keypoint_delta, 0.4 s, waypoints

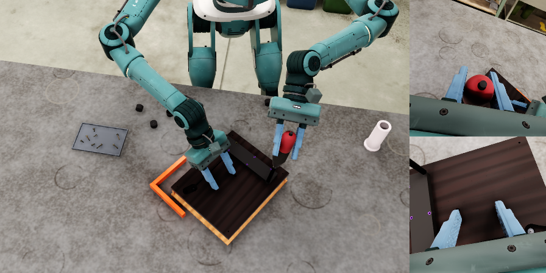R 53 1004 514, 42 80 -43, -71 0 -70, 56. L 190 828 488, -19 55 -81, -98 -10 17, 33. Base. Camera 1830, 0 84 54, 100 0 0

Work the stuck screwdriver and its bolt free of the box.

R498516498494506505493505505 L499503500527504496482498504
